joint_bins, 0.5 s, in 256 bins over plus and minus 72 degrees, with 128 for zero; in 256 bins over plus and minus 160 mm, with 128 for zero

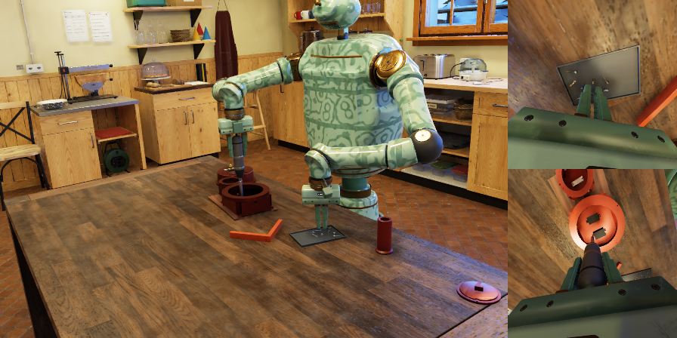R joints 82 26 -79 99 119 -119 41, 463 -89 220, -2 0 -100, -94 33 2, 36. L joints 42 49 -66 112 84 -102 -42, 372 231 37, -1 0 -100, 75 -67 -1, 7. Torso joints 349. Base. Camera 1233 1223 615, -51 -81 -29, -83 55 -6

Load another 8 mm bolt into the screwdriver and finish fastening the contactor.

127 128 128 128 126 129 127 59 128 128 128 128 128 128 128 20 128 128 128 128
